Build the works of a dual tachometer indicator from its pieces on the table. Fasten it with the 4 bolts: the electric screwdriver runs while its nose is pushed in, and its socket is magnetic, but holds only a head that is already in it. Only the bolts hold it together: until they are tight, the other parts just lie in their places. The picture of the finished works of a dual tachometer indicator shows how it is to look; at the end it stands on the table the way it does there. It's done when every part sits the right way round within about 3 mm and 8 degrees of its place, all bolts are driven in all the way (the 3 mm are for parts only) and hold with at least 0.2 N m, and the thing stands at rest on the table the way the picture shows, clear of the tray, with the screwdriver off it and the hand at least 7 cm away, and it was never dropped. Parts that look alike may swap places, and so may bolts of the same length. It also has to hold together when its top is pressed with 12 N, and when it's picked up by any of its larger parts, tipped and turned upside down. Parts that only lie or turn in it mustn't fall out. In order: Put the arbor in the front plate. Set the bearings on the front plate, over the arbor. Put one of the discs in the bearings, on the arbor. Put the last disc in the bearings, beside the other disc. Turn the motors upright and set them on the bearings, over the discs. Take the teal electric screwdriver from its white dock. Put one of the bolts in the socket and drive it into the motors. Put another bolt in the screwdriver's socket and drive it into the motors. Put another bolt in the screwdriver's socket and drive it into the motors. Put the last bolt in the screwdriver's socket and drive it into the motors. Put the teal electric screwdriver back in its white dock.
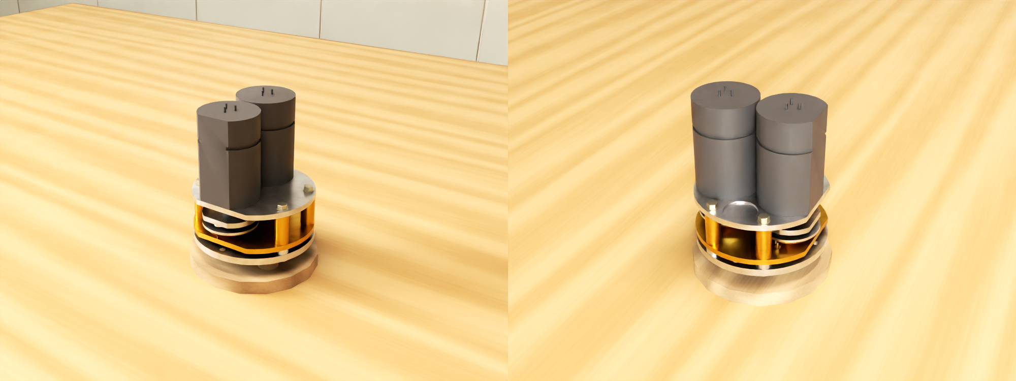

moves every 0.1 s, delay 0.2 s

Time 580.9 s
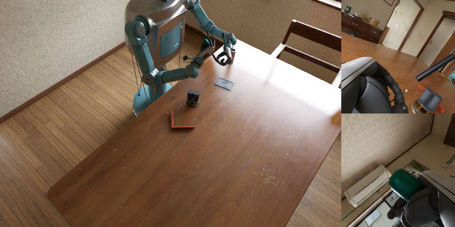C552 R555728568504457590586455475000t512551619i520536618m506540575e471791550 L577781569418531451449501586000t518460605i519447607m506456566e572785675

L500496497506517508500
L500497497506517508500
L500497496506517508500
L499497496506517508500
L499497496506517508500
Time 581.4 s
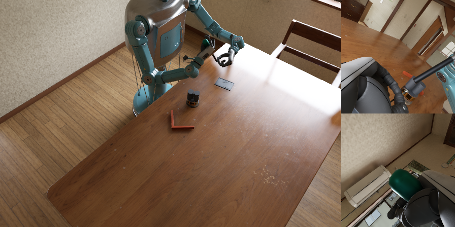C552 R555728568504457590586455475000t512551619i520536618m506540575e471791550 L576779568404522480477487596000t518460605i519447607m506456566e581779661

R500499500499500499500 L499498497506515507500
L499498498504512505500
L499499499503508503500
hold
hold
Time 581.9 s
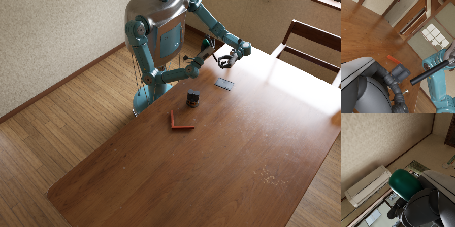C552 R555728568504458590586455475000t512551619i520536618m506540575e471791550 L576777568401510507504477597000t518460605i519447607m506456566e584772647

hold
hold
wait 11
L500500499499500500500i501502499
L498499494493502505500t500496499i501504498
L495499489487503510500t500495498i501505497m500499498
